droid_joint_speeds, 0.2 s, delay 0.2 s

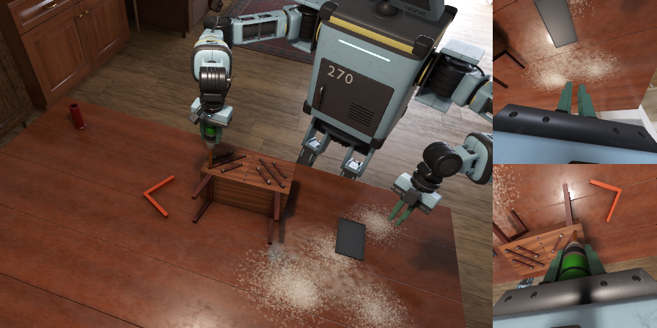R joints 95 36 -81 80 -95 96 23, 538 -241 292, -1 -1 -100, 34 -94 1, 37. L joints 104 74 -104 127 -109 67 -133, 406 328 252, 34 -5 -94, 17 98 1, 12. Torso joints 511. Base. Camera 1142 270 1019, -59 -36 -73, -60 79 9

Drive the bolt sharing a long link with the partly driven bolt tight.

[-0.03, 0.00, -0.01, -0.01, -0.02, -0.03, -0.01, 1.00, 0.00, -0.01, 0.00, -0.01, 0.00, 0.00, 0.00, 0.89, 0.000, 0.000, 0.000, 0.00]
